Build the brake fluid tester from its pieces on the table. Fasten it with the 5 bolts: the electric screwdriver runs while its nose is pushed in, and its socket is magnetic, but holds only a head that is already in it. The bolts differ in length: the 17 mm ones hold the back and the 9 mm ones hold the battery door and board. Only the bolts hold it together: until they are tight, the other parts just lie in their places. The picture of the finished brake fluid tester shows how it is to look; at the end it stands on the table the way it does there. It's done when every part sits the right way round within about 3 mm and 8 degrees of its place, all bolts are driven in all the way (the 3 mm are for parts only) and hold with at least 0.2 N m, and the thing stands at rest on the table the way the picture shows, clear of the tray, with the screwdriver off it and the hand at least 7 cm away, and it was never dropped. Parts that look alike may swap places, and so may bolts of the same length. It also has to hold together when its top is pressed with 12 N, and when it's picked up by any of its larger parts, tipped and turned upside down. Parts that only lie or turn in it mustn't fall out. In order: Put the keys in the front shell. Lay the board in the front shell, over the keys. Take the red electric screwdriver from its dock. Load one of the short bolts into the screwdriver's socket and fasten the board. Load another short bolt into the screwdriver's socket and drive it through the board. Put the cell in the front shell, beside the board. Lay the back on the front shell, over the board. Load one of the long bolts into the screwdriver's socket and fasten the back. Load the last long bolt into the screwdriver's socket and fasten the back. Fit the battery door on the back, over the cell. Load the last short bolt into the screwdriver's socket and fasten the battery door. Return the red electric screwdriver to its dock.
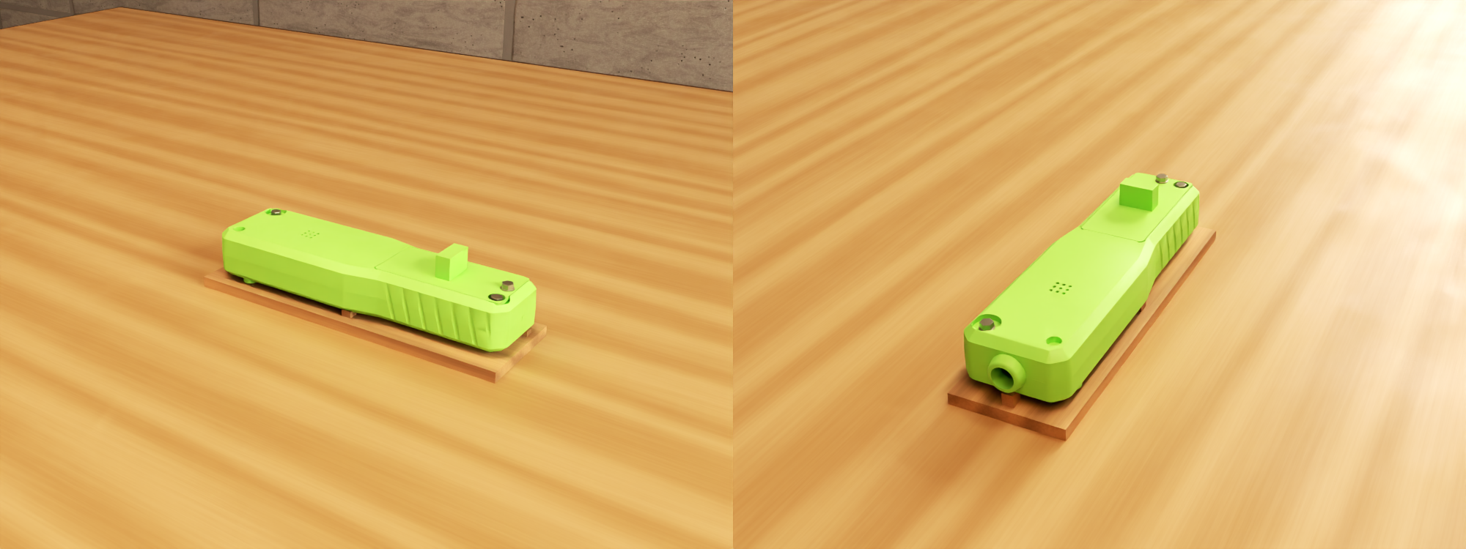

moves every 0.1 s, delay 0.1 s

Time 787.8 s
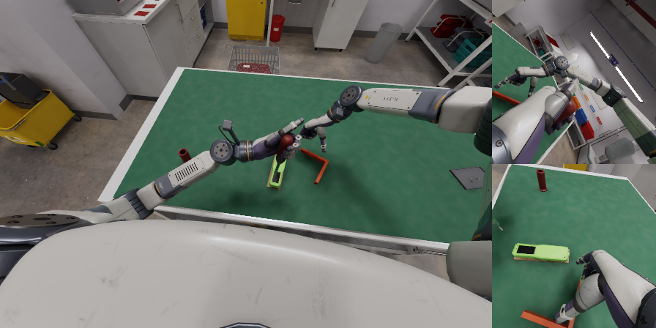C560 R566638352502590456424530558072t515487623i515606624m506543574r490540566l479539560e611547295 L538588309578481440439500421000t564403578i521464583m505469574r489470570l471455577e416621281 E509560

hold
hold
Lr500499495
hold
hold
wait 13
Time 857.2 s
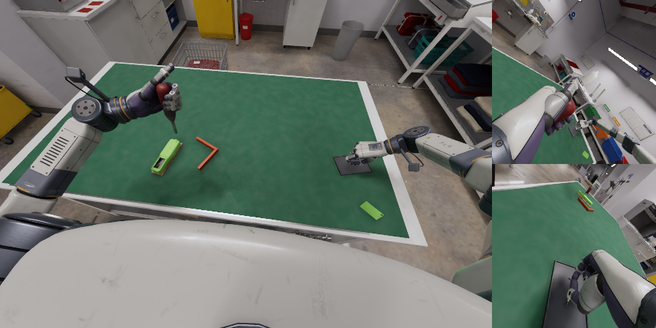C560 R617657341492600504402491519000t518540606i519553608m507545563r490543556l478542551e627570272 L459572340595499470470500405000t564403578i521464583m505470573r489471569l471455577e374594257 E509560

R495492497501497500500
R492489496501495500500
R489488494501493499500
R486485493502491499500
R482484491502489500500
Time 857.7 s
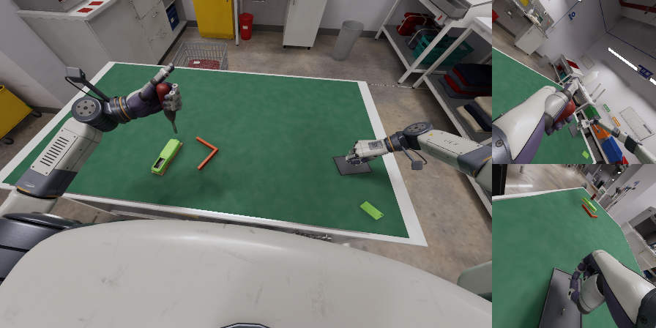C560 R613652339493600505401492510000t518540606i519553608m507545563r490543556l478542551e629567270 L459572340595499470470500405000t564403578i521464583m505470573r489471569l471455577e374594257 E509560

R480482490502487500500
R477481488503485500500
R476480487503484501500t500507496
R475480486503483501500
R474480487503483501500
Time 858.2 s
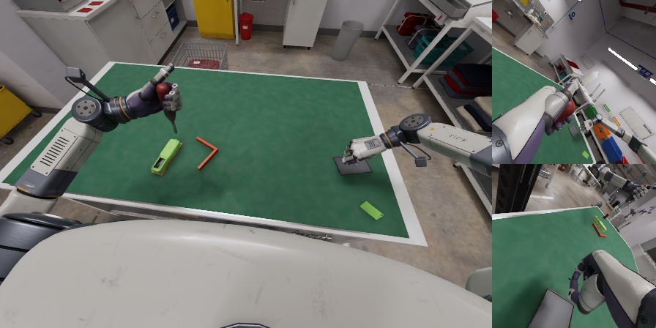C560 R601642332491599508402492481000t518540606i519553608m507545563r490543556l478542551e633560266 L459572340595499470470500405000t564403578i521464583m505470573r489471569l471455577e374594258 E509560

R474480487503483501500
R475482488503484501500e501489500
R475483490505485502500
R476486492506486502500 L500501501
R476487493506486503500 L501502504499499500500
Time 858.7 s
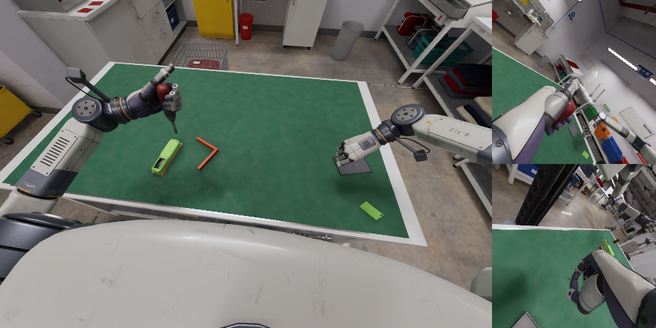C560 R587633327486598513411493454000t518540606i519553608m507545563r490543556l478542551e634555264 L459572340595499470470500405000t564403578i521464583m505470573r489471569l471455577e374594258 E509560

R477488496507487504500 L504503507498498500500
R477490499509488506500 L508504509497498500500
R477494501510489507500 L513506511496497500500
R477496503511490507500 L517507513495496500500
R478497504511491508500 L522509515494496500500
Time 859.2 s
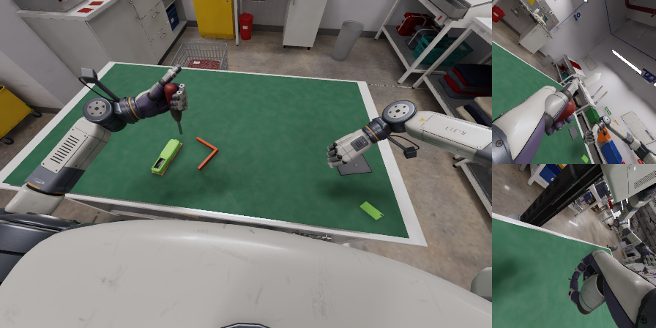C560 R575628327473593525424495435000t518540606i519553608m507545563r490543556l478542551e634556265 L464575345597496474474495404000t564403578i521464583m505470573r489471569l471455577e375595262 E509560

R479497504511492509500 L526510517493496500500
R479498505511492510500 L532511519493495499500
R479498505511492510500 L536511519494494499500
R478498505511491511500 L539510517494495499500e510500528
R478498505511491511500 L541508515495495499500
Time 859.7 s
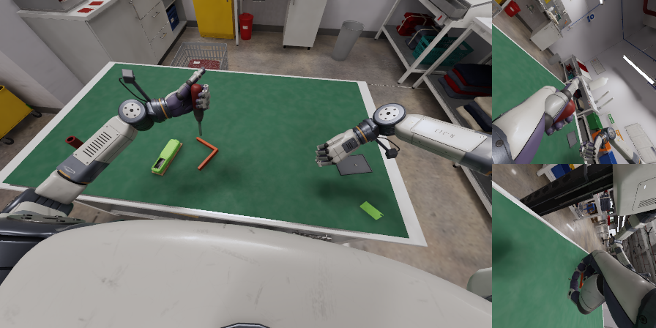C560 R563626330453581536436497424000t518540606i519553608m507545563r490543556l478542551e633560266 L481580355598491482481484403000t564403578i521464583m505470573r489471568l471455577e381596274 E509560

R479499506510492511500 L542505512496496498500e512496531
R479499506510492511500e494508508 L542502509498497498500
R478499506510492512500 L542501505499498498500e514492531
R479498507509492512500 L542499501501499498500e515492531
R479499507508491512500 L543498497502501497500e516493530
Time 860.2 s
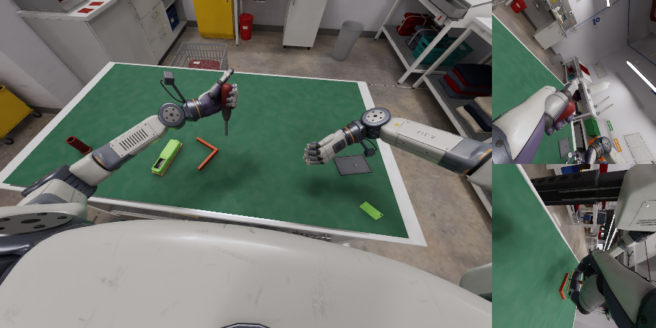C560 R550625333432562540448499414000t518540606i519553608m507545563r490543556l478542551e629566270 L503582359598485487484482403000t564403578i521464583m505470573r489471568l471455577e389596290 E509560

R479497508508492512500 L541496493504503496500e518494527
R477499507508492513500 L540496487505505496500e524508518
R478500507508492513500 L538496482505506497500
R478500507507492513500 L534496477506508497500
R480499507506492512500 L527497476506509497500
